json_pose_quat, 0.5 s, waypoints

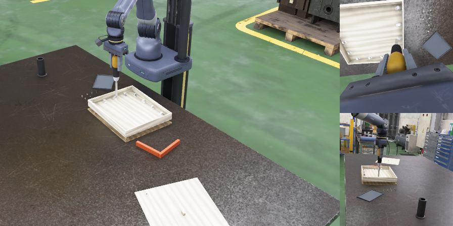R 479 254 206, 0 -1 -100, 16 -99 1, 36. Base. Camera 1514 1648 1062, -60 -59 -54, -73 68 5
{"arm": {"position": [0.479, 0.254, 0.206], "rotation": [0.003, 0.997, 0.078, -0.001], "gripper": 0.036}, "base": [0.000, 0.000, 0.000]}

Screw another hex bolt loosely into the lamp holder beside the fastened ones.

{"arm": {"position": [0.479, 0.251, 0.202], "rotation": [0.003, 0.997, 0.078, -0.002], "gripper": 0.000}}
